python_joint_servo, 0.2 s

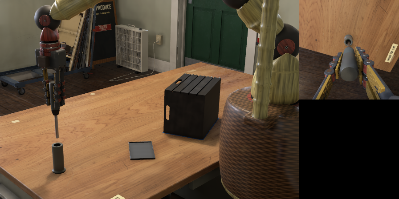R joints -45 42 20 57 0 61 -65, 561 537 274, 0 -1 -100, -94 -34 1, 30. Torso joints 311. Base. Camera -643 1264 778, 67 -66 -34, -70 -72 1
arm.servo_j([-0.792, 0.731, 0.342, 1.001, 0.000, 1.066, -1.129])
arm.gripper.move(0.030)
torso.move(0.311)
base.move(0.000, 0.000, 0.000)

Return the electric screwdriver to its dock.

arm.servo_j([-0.792, 0.731, 0.341, 1.001, 0.000, 1.068, -1.129])
arm.gripper.move(0.015)
